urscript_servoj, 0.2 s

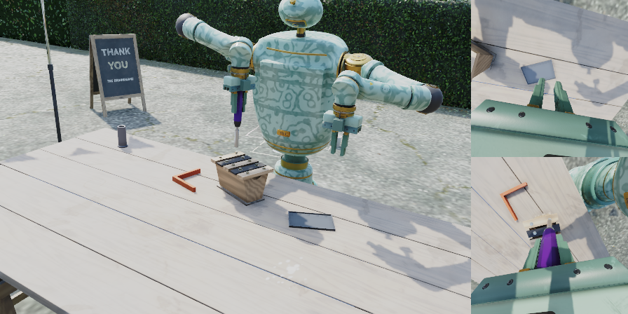R joints 124 28 -107 117 136 -91 43, 388 -84 298, 0 0 -100, -93 37 0, 28. L joints 79 65 -66 118 129 -124 94, 418 311 238, 0 0 -100, 1 100 0, 20. Torso joints 323. Base. Camera 1628 649 692, -80 -47 -38, -52 85 4
servoj([2.1698, 0.4816, -1.8658, 2.0494, 2.3812, -1.5875, 0.7500]) # right
rq_move(190) # right
servoj([1.3708, 1.1379, -1.1588, 2.0667, 2.2535, -2.1584, 1.6347]) # left
rq_move(210) # left
set_torso([0.323])
set_base([0.000, 0.000, 0.0000])

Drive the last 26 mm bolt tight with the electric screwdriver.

servoj([2.1642, 0.4795, -1.8675, 2.0512, 2.3727, -1.5831, 0.7527]) # right
rq_move(255) # right
rq_move(208) # left
